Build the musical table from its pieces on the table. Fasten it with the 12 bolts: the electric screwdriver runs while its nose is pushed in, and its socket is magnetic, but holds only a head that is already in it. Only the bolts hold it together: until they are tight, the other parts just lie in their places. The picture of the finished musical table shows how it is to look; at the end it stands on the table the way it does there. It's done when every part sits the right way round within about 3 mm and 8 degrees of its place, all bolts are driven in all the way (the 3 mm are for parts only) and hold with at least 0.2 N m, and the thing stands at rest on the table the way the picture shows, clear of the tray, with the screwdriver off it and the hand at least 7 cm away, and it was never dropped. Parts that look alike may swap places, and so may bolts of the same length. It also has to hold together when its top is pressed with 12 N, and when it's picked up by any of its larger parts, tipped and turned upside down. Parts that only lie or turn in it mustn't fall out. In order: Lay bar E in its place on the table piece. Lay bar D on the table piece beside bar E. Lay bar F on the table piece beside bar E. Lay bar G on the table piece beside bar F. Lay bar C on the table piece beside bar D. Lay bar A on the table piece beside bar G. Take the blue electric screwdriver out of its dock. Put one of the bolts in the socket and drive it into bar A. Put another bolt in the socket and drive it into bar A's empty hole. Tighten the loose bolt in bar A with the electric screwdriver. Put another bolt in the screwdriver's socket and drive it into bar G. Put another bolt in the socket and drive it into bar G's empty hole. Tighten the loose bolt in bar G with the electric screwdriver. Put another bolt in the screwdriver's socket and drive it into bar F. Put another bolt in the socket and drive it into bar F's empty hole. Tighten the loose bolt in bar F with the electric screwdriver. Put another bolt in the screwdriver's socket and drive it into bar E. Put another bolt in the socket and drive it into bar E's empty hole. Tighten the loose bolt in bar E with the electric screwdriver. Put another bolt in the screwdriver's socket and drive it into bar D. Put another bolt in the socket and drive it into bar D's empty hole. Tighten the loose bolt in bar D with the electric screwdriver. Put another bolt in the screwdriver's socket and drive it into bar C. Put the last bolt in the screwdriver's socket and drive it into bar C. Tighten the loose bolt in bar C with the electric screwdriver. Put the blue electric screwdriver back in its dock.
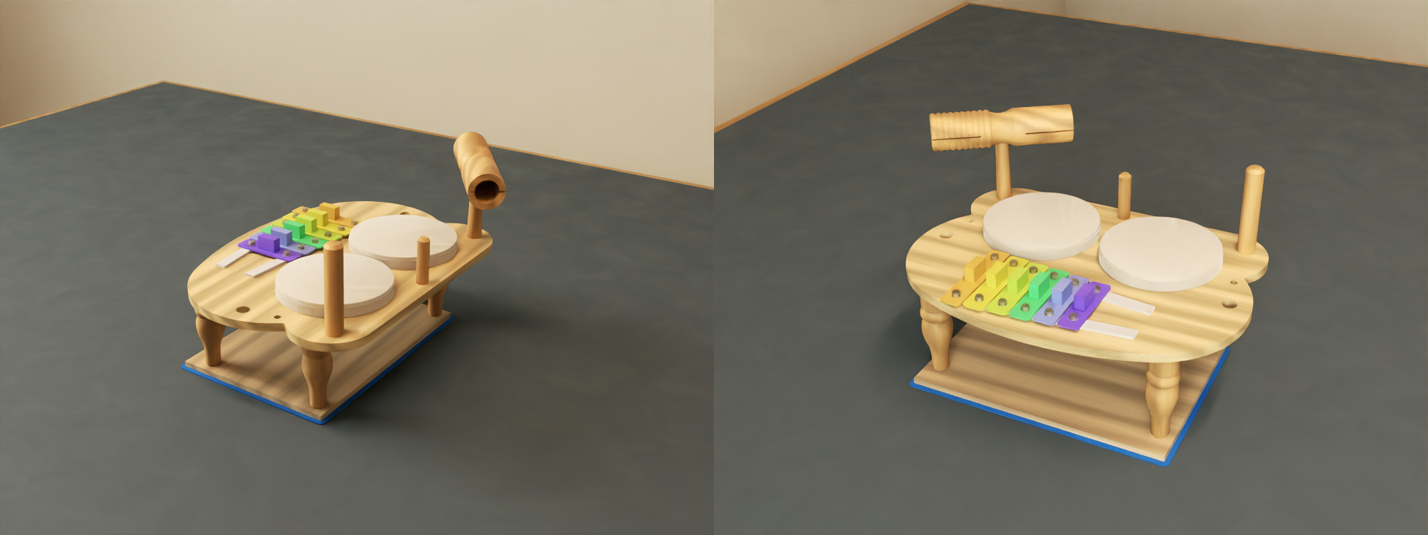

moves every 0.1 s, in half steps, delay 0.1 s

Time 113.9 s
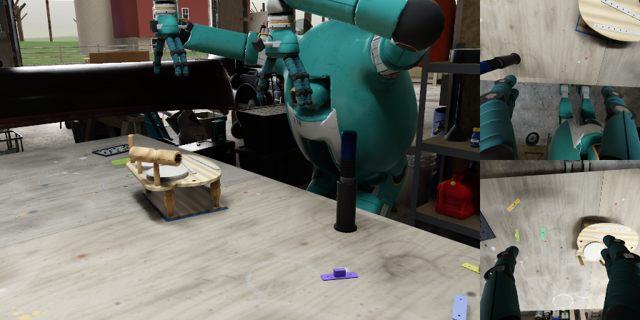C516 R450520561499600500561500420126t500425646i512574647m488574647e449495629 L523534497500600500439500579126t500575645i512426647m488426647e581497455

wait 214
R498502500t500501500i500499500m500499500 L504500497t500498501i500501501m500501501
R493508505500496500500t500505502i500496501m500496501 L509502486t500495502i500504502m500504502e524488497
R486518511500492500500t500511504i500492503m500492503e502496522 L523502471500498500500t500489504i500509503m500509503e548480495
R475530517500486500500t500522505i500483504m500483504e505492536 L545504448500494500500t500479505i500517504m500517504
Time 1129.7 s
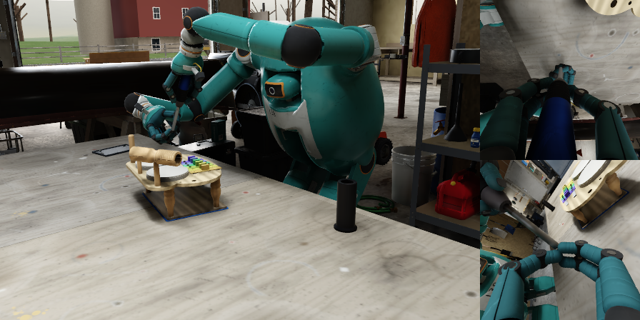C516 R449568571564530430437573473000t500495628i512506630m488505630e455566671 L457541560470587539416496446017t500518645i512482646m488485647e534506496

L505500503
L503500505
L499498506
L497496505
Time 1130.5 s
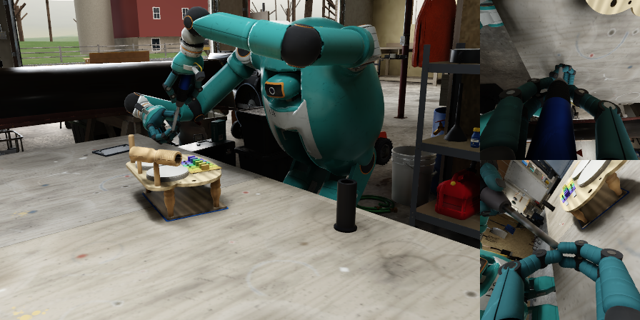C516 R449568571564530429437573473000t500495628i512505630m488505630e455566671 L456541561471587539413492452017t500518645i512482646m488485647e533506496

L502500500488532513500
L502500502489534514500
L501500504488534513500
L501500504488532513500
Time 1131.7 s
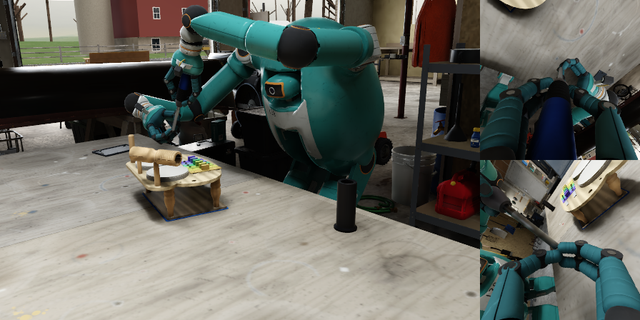C516 R449568571564530430437573473000t500495628i512505630m488505630e455566671 L457541561473589536411463527017t500518645i512482646m488485647e531507497

L500500502489532514500
L500500500488532513500
L500500500488534513500
L500500502488532513500
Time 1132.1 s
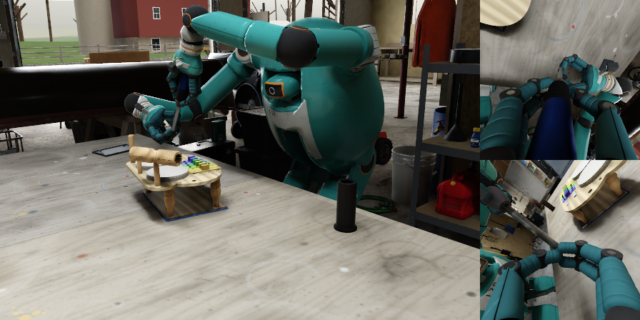C516 R449568571564530429437573473000t500495628i512505630m488505630e455566671 L457541561473590535425458551017t500518645i512482646m488485647e531507498

L500500502493520507500
hold
hold
hold
Le496524503
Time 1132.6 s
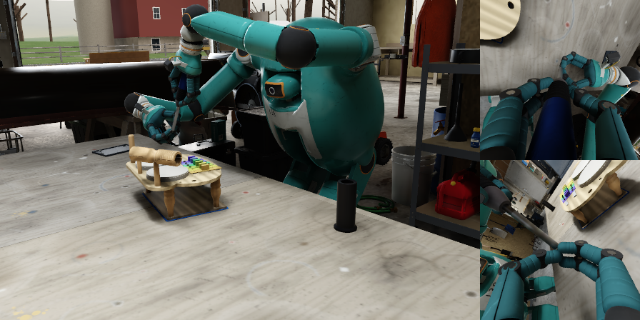C516 R449568571564530430437573473000t500495628i512505630m488505630e455566671 L457541561473590534432457559017t500518645i512482646m488485647e531507498

hold
hold
hold
hold
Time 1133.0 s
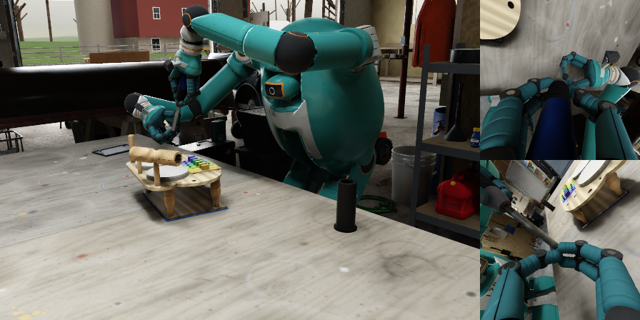C516 R449568571564530430437573473000t500495628i512505630m488505630e455566671 L457541561473590534431457559017t500518645i512482646m488485647e530510498

L500500500
hold
L500498500
L502496498
L504492497
L505490495
L507486495500500502500
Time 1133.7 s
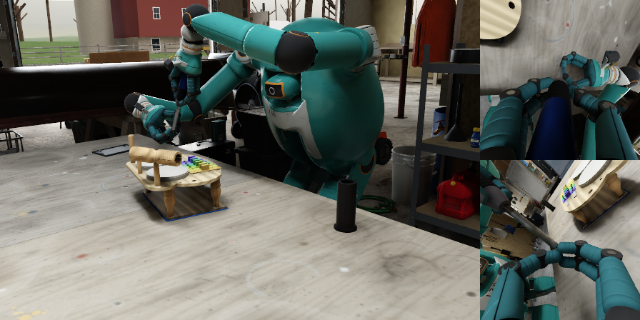C516 R449568571564530429437573473000t500495628i512505630m488505630e455566671 L458540561473590534431457559017t500518645i512482646m488485647e531509498

L507484495
L505486495
L502490498
hold
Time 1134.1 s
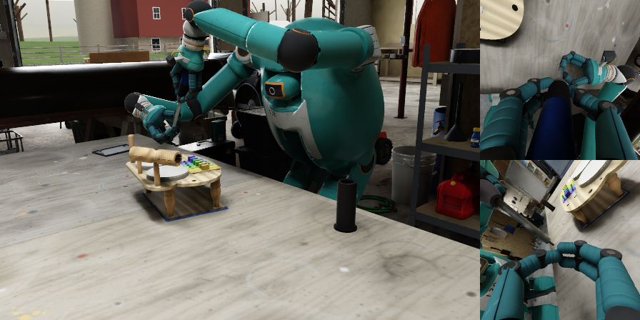C516 R449568571564530430437573473000t500495628i512504629m488505630e455566671 L459537560472590535432456559017t500518645i512482646m488485647e532508497

hold
L502498500
hold
hold
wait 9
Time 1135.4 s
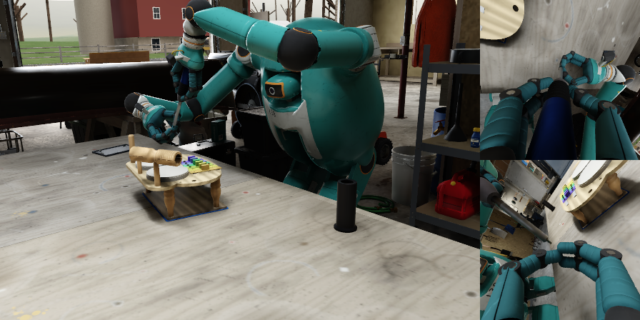C516 R449568571564530430437573473000t500495628i512504629m488505630e455566671 L459537560472590535432456559017t500518645i512482646m488485647e532508497

hold
hold
hold
hold
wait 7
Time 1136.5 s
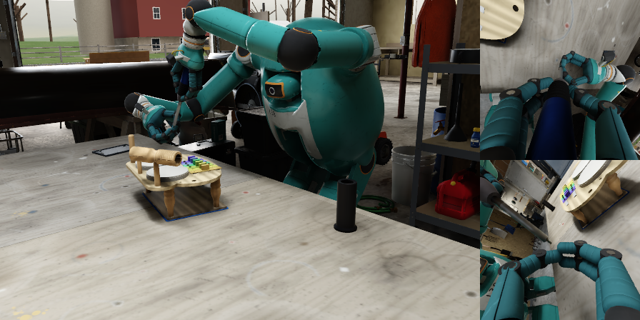C516 R449568571564530430437573473000t500495628i512504629m488505630e455566671 L459537560472590535432456559017t500518645i512482646m488485647e532508497

hold
hold
hold
hold
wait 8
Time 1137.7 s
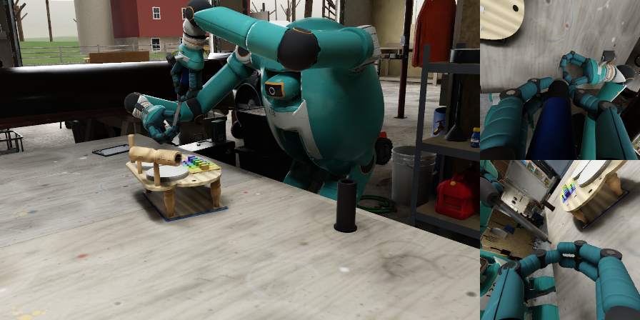C516 R449568571564530430437573473000t500495628i512504629m488505630e455566671 L459537560472590535432456559017t500518645i512482646m488485647e532508497

hold
hold
hold
hold
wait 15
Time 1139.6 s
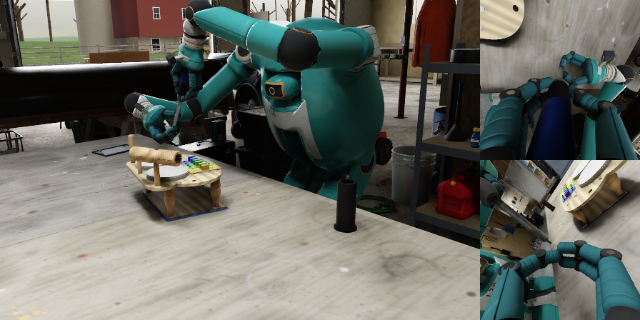C516 R449568571564530430437573473000t500495628i512504629m488505630e455566671 L459537560472590535432456559017t500518645i512482646m488485647e532508497

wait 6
L501496496
L502494491500498498500
R498500500 L508494478499494494500
R496500503 L513496465496490491500
